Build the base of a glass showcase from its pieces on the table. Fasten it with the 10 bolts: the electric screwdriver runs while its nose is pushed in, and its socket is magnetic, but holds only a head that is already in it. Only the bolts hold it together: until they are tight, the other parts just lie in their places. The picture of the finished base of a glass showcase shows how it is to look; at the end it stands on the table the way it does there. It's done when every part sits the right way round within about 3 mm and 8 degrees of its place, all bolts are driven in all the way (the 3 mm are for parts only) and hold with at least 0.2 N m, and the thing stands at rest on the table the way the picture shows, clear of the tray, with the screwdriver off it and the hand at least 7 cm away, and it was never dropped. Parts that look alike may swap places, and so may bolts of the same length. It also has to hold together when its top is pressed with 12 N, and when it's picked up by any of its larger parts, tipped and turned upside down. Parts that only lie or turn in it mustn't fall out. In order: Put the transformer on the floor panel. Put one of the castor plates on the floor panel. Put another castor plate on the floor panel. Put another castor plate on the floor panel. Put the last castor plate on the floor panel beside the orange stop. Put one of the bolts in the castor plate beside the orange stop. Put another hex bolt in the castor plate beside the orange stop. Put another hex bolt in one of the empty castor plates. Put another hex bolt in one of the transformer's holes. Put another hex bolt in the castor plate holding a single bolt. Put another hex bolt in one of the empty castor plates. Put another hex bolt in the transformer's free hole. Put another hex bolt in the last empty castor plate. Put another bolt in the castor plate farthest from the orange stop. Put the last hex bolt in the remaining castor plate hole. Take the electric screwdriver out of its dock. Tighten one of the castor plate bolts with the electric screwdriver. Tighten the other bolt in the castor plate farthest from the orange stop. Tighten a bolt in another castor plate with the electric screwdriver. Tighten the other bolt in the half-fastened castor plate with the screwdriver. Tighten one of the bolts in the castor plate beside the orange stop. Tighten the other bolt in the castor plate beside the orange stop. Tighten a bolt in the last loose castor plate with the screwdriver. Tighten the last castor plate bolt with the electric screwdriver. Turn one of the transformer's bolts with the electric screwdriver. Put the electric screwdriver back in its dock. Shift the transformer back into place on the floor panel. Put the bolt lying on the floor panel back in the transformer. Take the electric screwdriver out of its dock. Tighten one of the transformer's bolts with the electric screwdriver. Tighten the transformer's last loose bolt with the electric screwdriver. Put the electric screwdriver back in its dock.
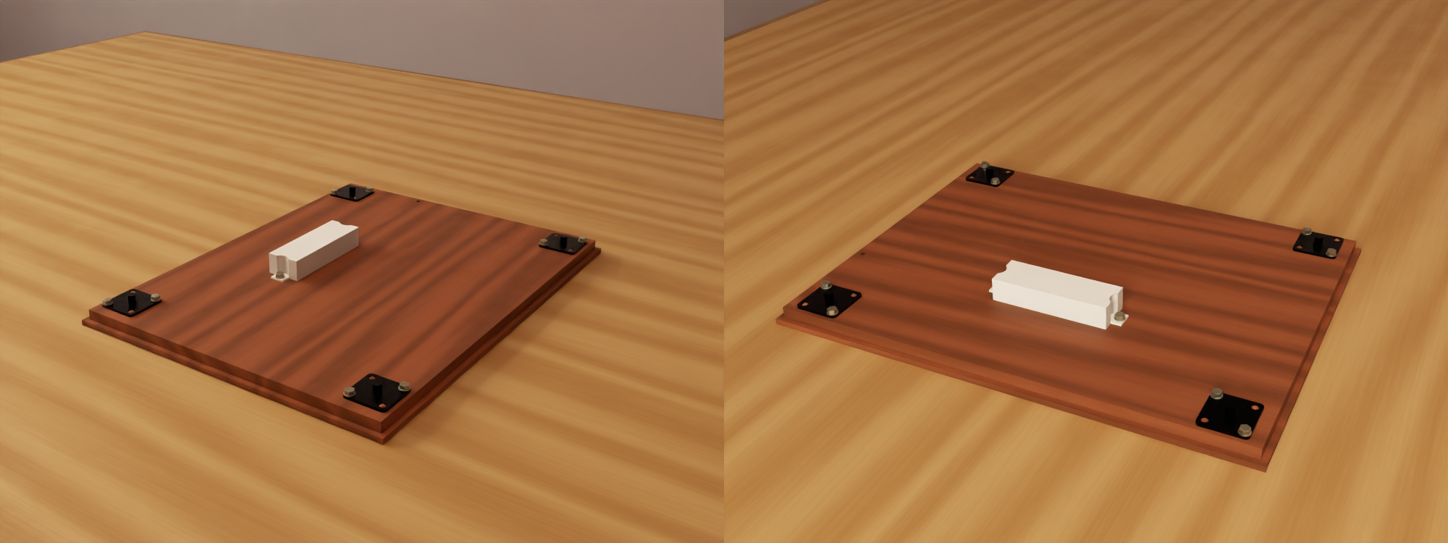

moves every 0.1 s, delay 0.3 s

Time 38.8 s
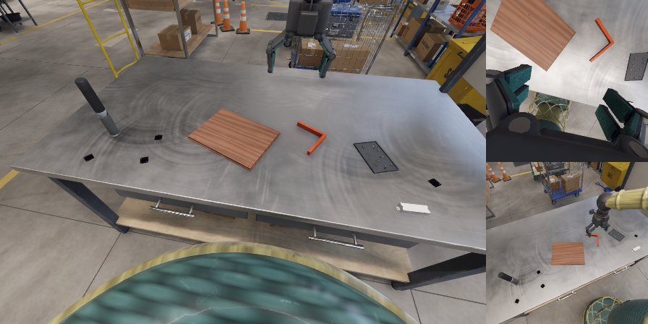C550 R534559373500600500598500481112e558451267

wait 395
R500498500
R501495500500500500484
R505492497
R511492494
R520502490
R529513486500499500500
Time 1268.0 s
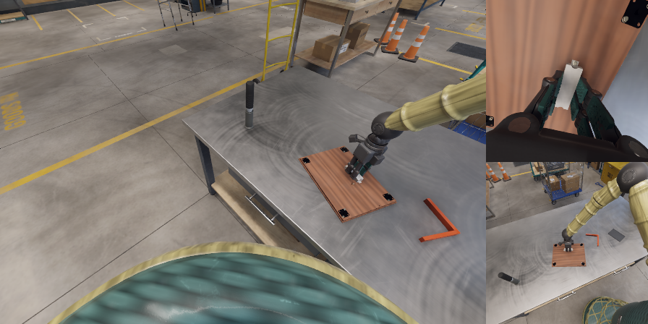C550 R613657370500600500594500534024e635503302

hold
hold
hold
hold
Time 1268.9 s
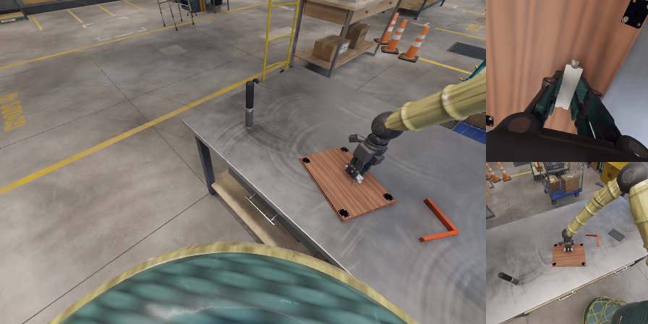C550 R613657370500600499594500534024e635503302

hold
hold
hold
hold
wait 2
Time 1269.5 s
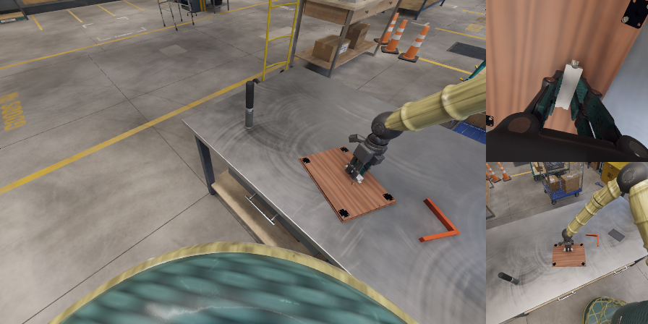C550 R613657370500600499594500534024e635503302

hold
hold
hold
hold
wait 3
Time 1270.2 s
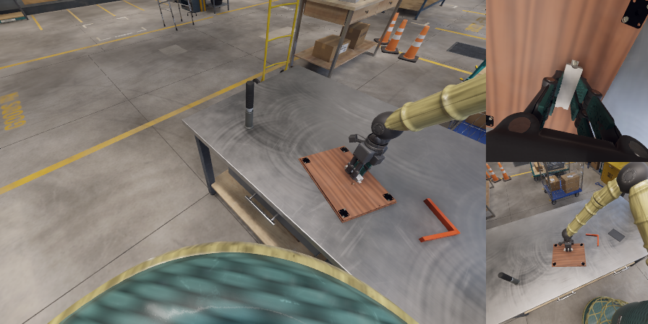C550 R613657370500600500594500534024e635503302

hold
hold
hold
hold
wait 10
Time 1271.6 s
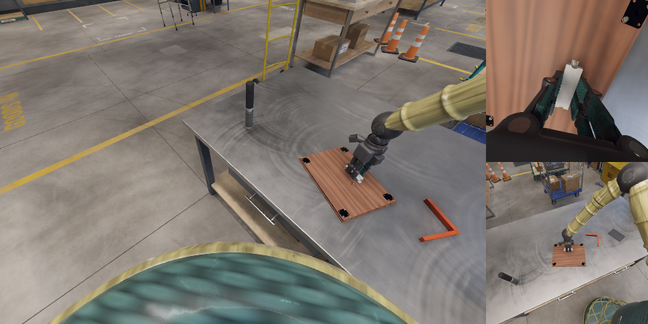C550 R613657370500600500594500534024e635503302

hold
hold
hold
hold
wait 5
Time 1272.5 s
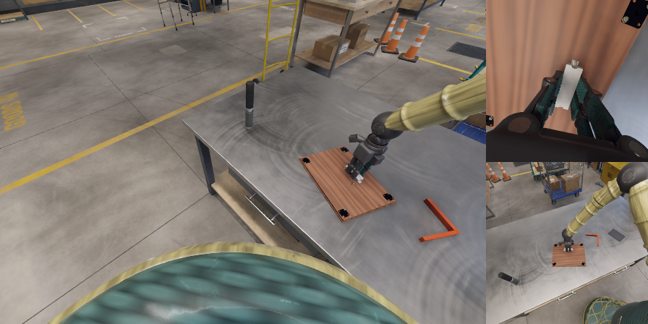C550 R613657370500600500594500534024e635503302

hold
hold
hold
hold
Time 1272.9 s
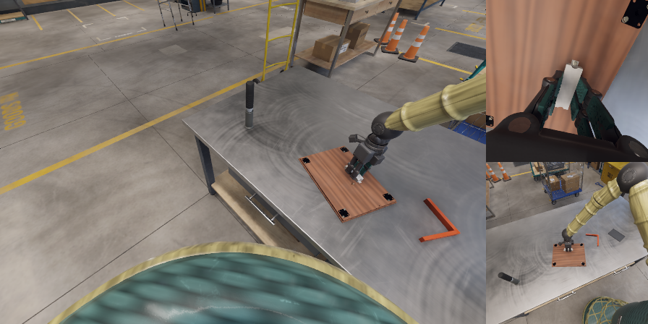C550 R613657370500600500594500534024e635503302

hold
hold
hold
hold
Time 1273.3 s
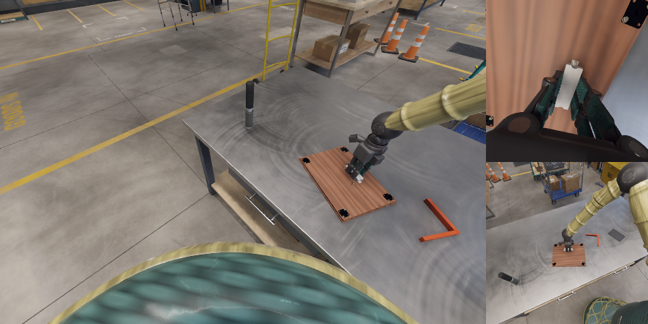C550 R613657370500600500594500534024e635503302

hold
hold
hold
hold
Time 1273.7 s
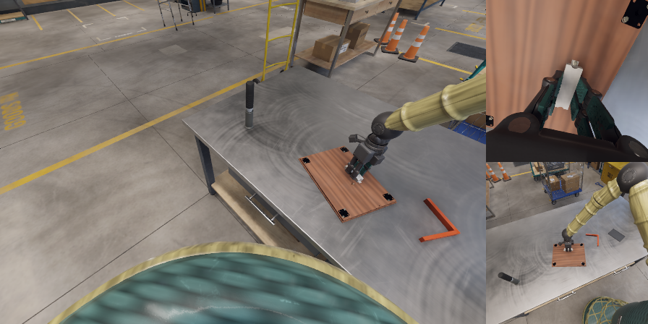C550 R613657370500600500594500534024e635503302

hold
hold
hold
hold
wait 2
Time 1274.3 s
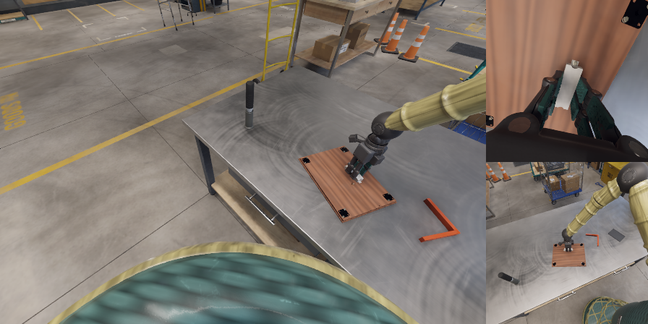C550 R613657370500600500594500534024e635503302

hold
hold
hold
hold
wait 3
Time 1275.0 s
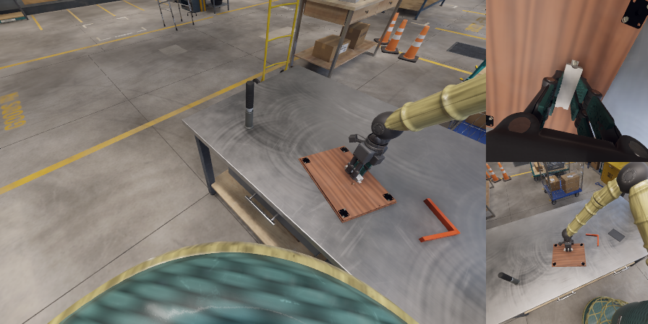C550 R613657370500600500594500534024e635503301

hold
hold
hold
hold
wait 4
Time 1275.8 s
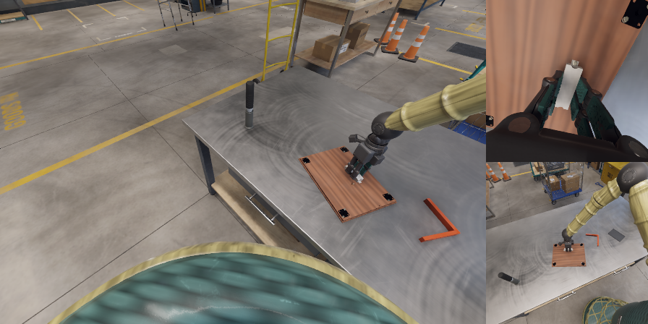C550 R613657370500600500594500534024e635503301

hold
hold
hold
hold
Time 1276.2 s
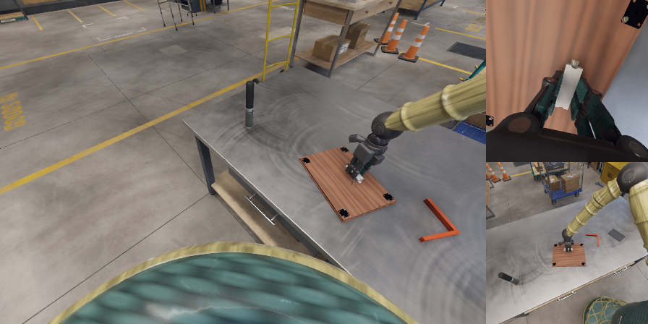C550 R613657370500600500594500534024e635503302

hold
hold
hold
hold
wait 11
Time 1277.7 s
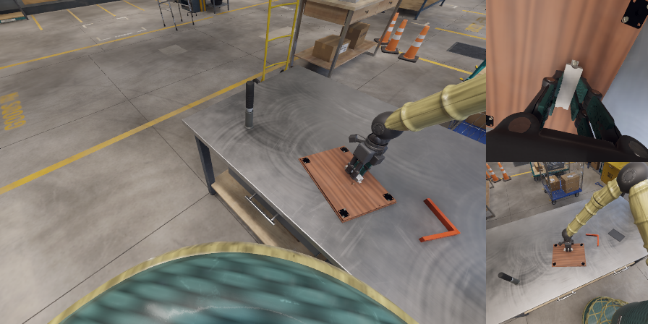C550 R613657370500600500594500534024e635503302

hold
hold
hold
R499500500
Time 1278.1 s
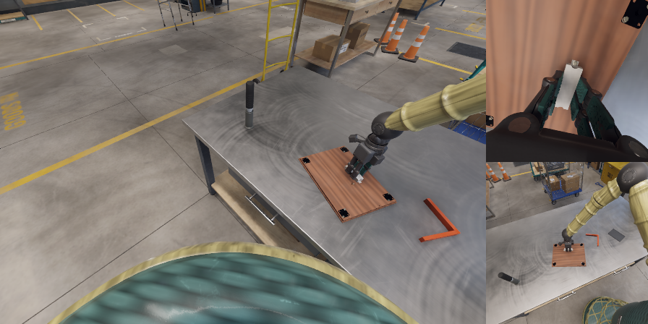C550 R613657370500600500594500534024e635503302

hold
R499499499500501500500
hold
hold
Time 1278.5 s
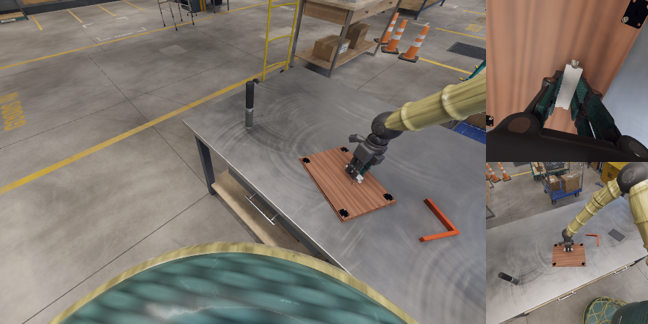C550 R613657370500600500594500534024e635503301

R500500499
hold
hold
hold
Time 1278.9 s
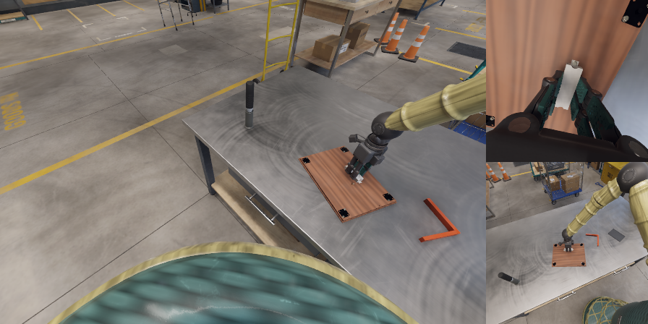C550 R613657369500600500594500533024e634503301

hold
R500501500
hold
hold
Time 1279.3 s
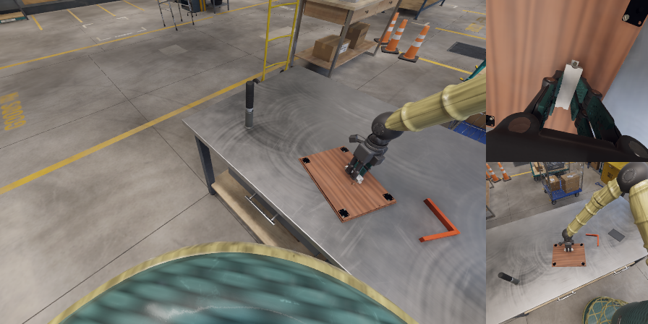C550 R613657369500600500594500533024e634503301

R499500500
hold
hold
hold
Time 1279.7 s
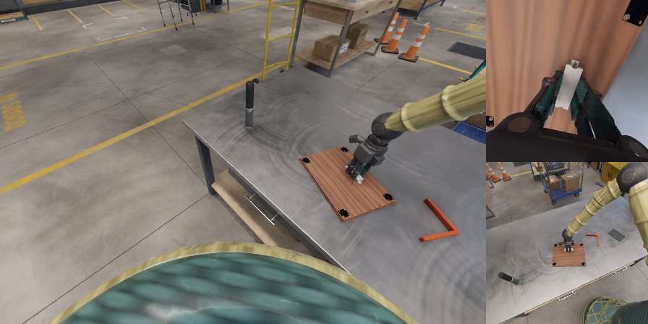C550 R613658369500600499594500533024e634503301

hold
hold
hold
hold
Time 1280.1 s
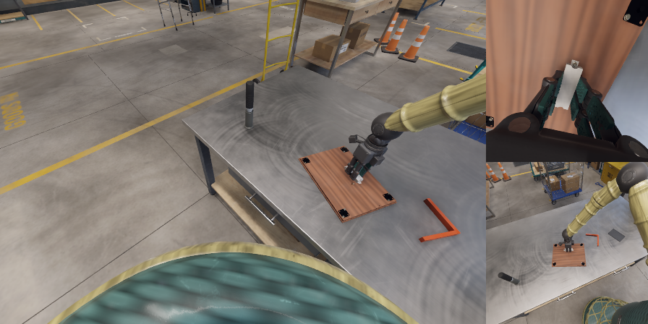C550 R613658369500600499594500533024e634503302

hold
hold
hold
hold
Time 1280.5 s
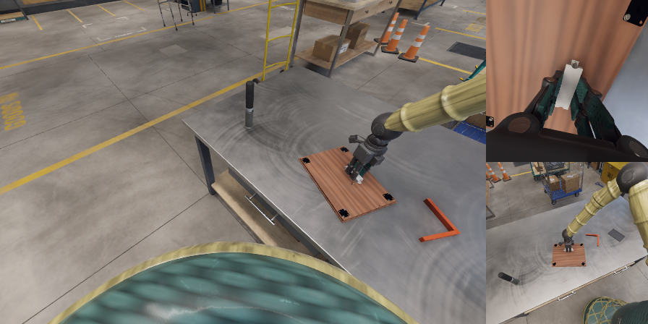C550 R613658369500600499594500533024e634503302

hold
hold
hold
hold
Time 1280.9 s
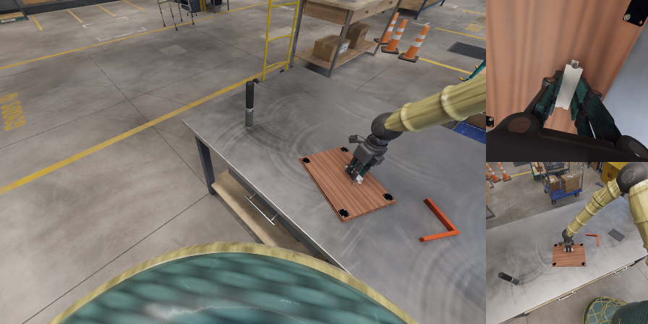C550 R613658369500600499594500533024e634503302

hold
hold
hold
hold
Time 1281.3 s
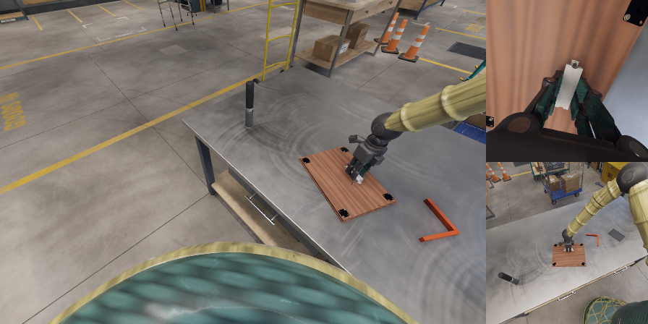C550 R613658369500600499594500533024e634503302

hold
hold
hold
hold
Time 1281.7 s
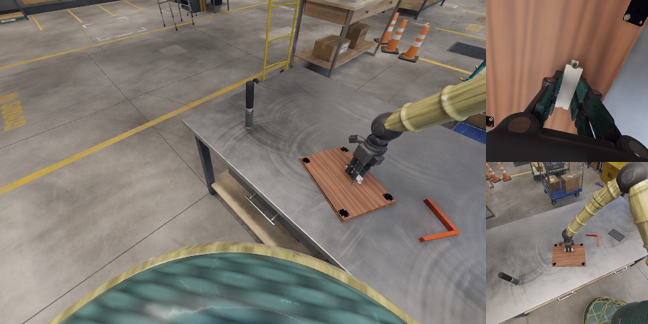C550 R613658369500600499594500533024e634503302

hold
hold
hold
hold
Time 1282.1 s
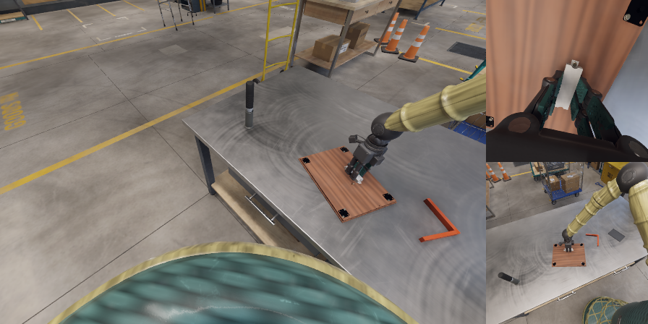C550 R613658369500600499594500533024e634503302

hold
hold
hold
hold
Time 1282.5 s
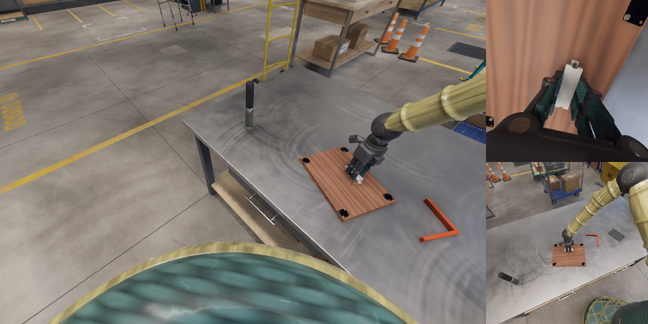C550 R613658369500600499594500533024e634503302

hold
hold
hold
hold
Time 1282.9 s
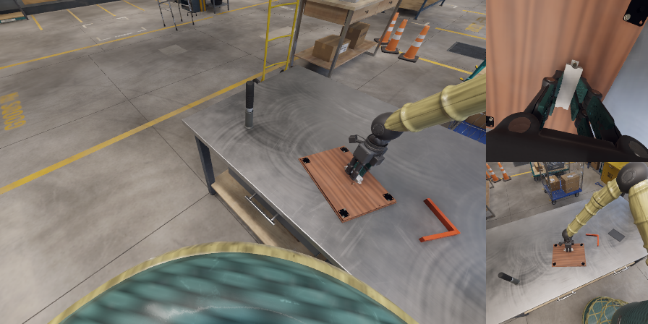C550 R613658369500600499594500533024e634503302

hold
hold
hold
hold
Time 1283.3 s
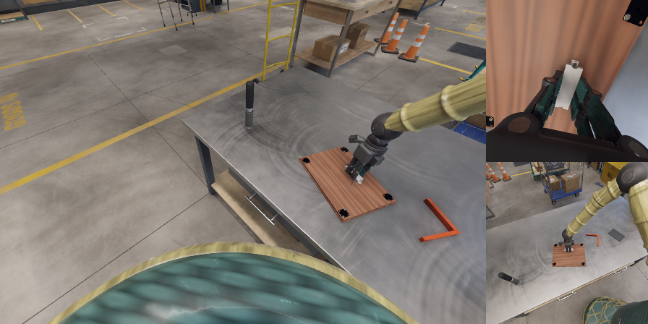C550 R613658369500600499594500533024e634503302

hold
hold
hold
hold
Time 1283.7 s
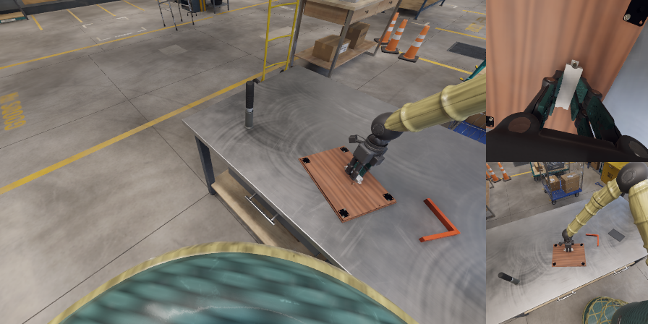C550 R613658369500600499594500533024e634503302

hold
hold
hold
hold
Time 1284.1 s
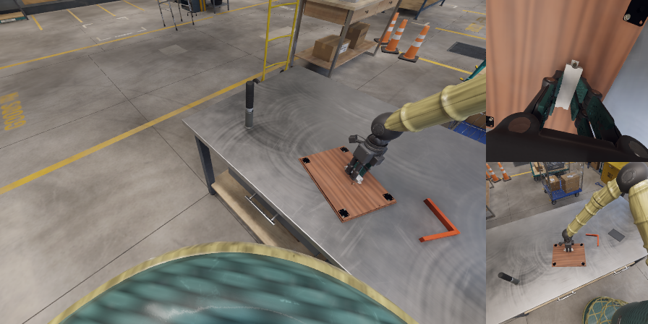C550 R613658369500600499594500533024e634503302

hold
hold
hold
hold
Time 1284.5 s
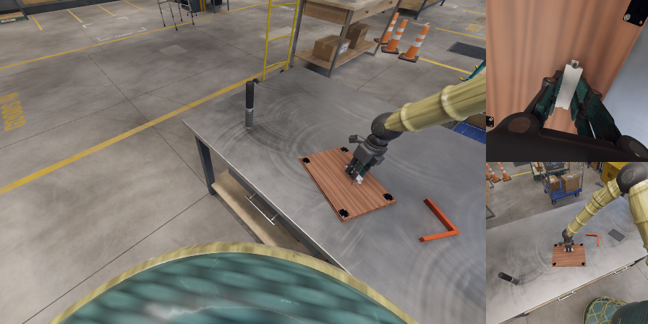C550 R613658369500600499594500533024e634503302

hold
hold
hold
hold
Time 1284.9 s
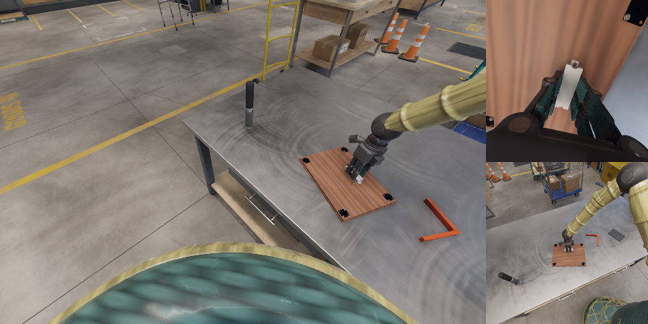C550 R613658369500600499594500533024e634503302

hold
hold
hold
hold
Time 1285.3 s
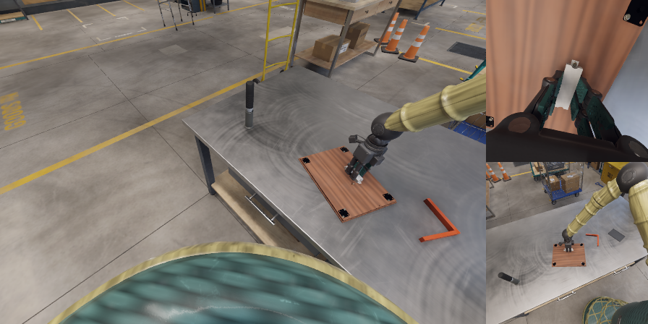C550 R613658369500600499594500533024e634503302

hold
hold
hold
hold
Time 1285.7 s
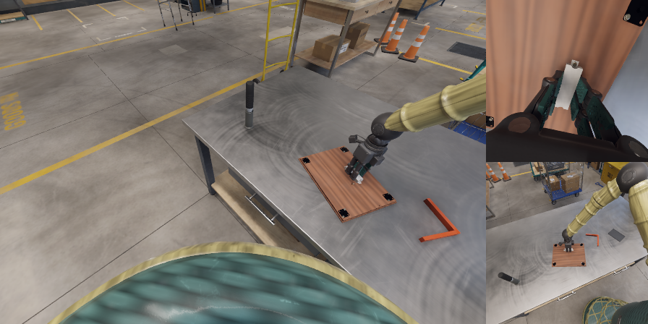C550 R613658369500600499594500533024e634503302

R500499500500500500520
hold
hold
R499500500
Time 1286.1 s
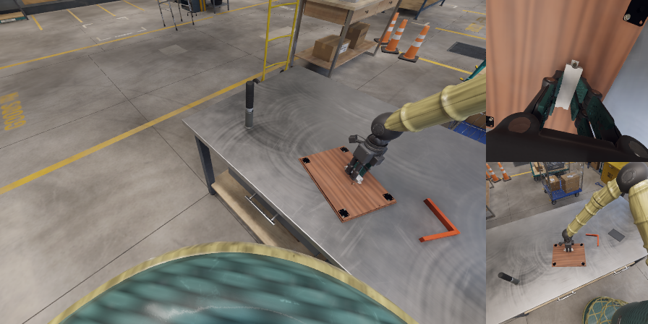C550 R613658369500600499594500533024e634503302

Re502501499
hold
hold
hold
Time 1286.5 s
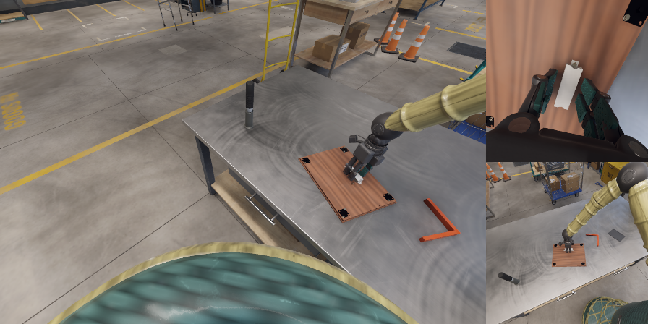C550 R613658369500600499594500533044e634503302

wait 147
R500499500
R500498500
R499493500
R499486500
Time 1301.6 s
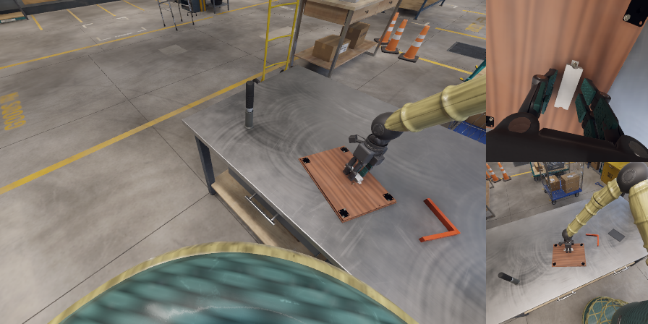C550 R613658369500600499594500533044e635503301

R500481500
R500479499501501500500
R500481499502501501500
R499486499506502504500e513495479
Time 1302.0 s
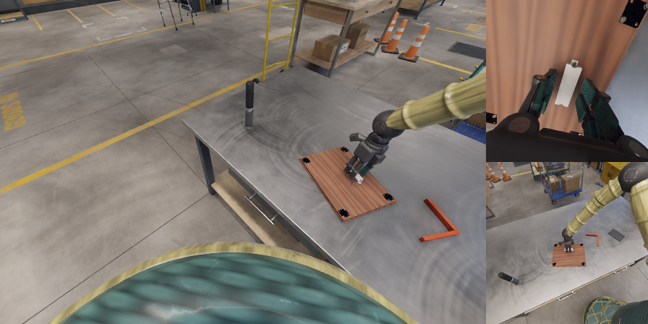C550 R613655369500600499594500533044e635501300

R500492497510503506500
R501496496514505509500
R501497495518508512468
R500497494521510514500
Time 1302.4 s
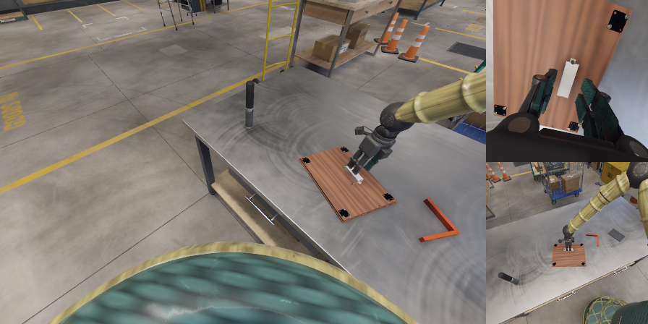C550 R613647369497600504595501531044e638497292

R501497493521512514500
R500497492520514514500
R499498493520515513500
R500498493519516513500
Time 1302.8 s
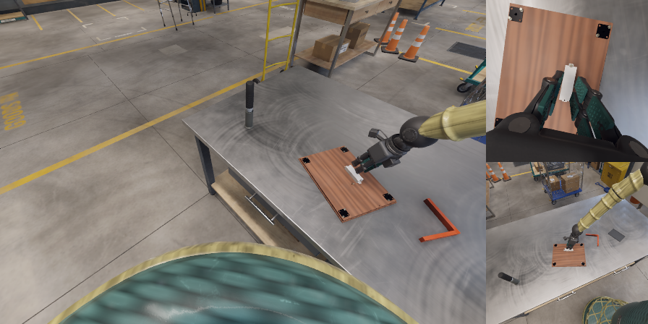C550 R614646367484594530597510522010e647497279

R501499492518518512500
R501500491517520511500
R500501492516521510500
R498501493514522508500
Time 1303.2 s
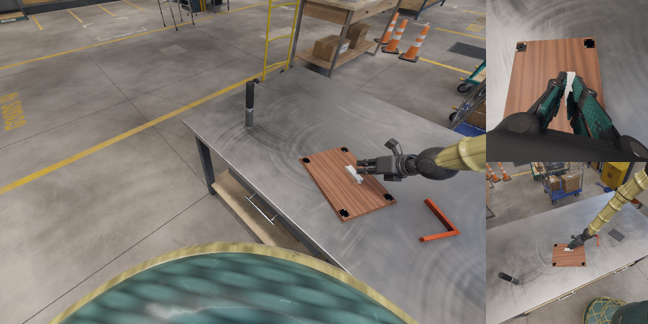C550 R614645364477576560597525505012e644493278

R498502492512524505500
R497501493509525502500
R495501494506526498500
R493500495502525494500
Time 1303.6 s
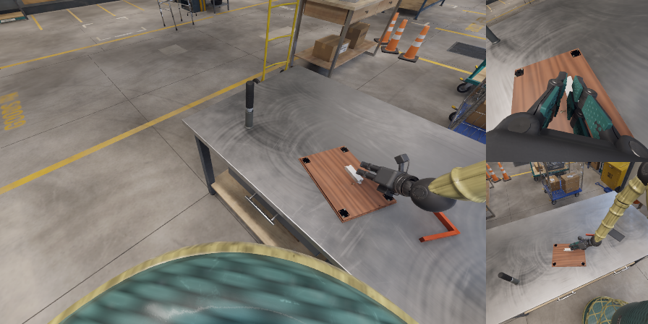C550 R614645361489557581590541484012e645498283

R492501496498524491500
R492500498495523488500
R491500498492522487500
R490499499490522487500
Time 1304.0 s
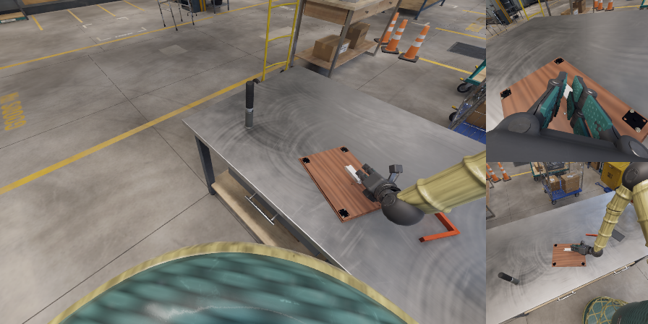C550 R613645358521549585580542456012e637502298

R490500499489523489500e445498532
R491501500489523491500
R492505500490523493500
R492510500491522495500
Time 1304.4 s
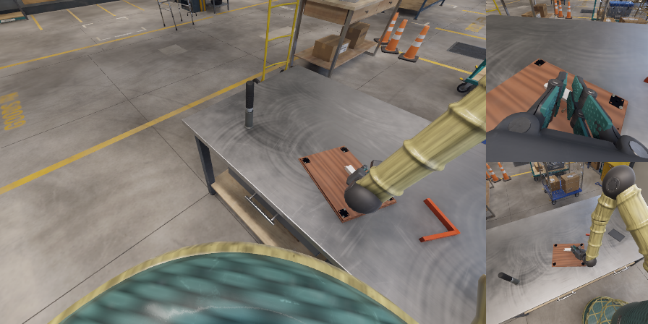C550 R610644357556549567566522429012e614501316

R493513500493518498500
R496515500495513499500
R498513499497508500500
R498509499
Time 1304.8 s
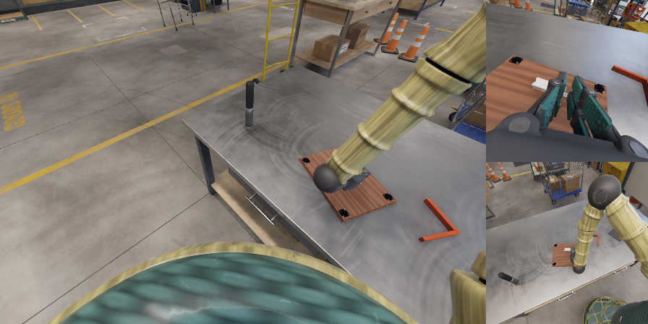C550 R607646356579549538541505409012e597503326

R499504500500501500500
hold
hold
hold
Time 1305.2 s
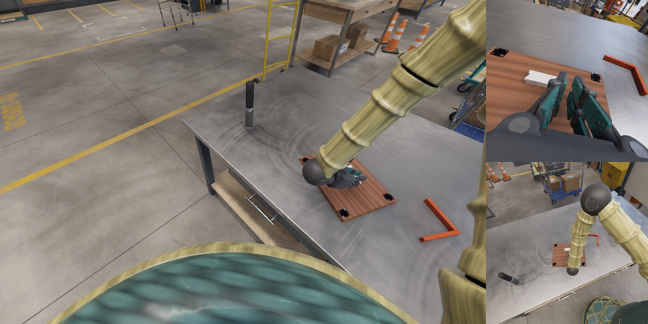C550 R606651356583550525528500404012e595508331

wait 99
R500501500
R501501501
R503502502
R504504503500499500500
